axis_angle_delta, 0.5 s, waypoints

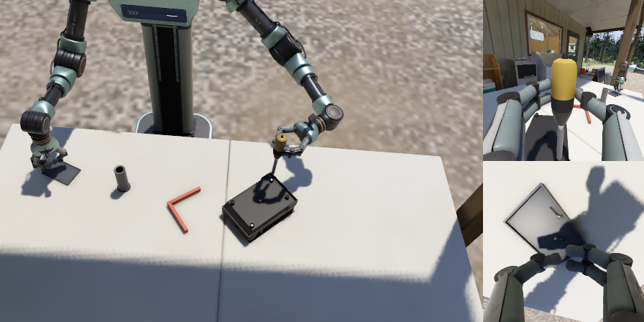R 553 -337 788, 0 -4 -100, 51 -86 4, 5, tips 0 -12 129, 12 11 131, -12 10 130. L 580 465 1029, 64 -77 6, -77 -64 1, 30, tips 0 23 144, 12 -24 146, -12 -24 146. Base. Camera 1479 285 2164, -59 4 -81, -3 100 7

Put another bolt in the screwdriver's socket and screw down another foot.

right position: 0.8 0.5 -2.1; rotation: -0.09 0.18 0.98 4.3; gripper: 0.6; thumb: 0.0 0.0 0.0; index: 0.0 0.0 0.1; middle: 0.0 0.1 0.0
left position: 0.0 0.0 0.1; gripper: 1.6; thumb: 0.0 -2.3 -1.0; index: 0.0 1.8 -0.6; middle: 0.0 2.0 -0.7
base: 0.0 0.0 0.0
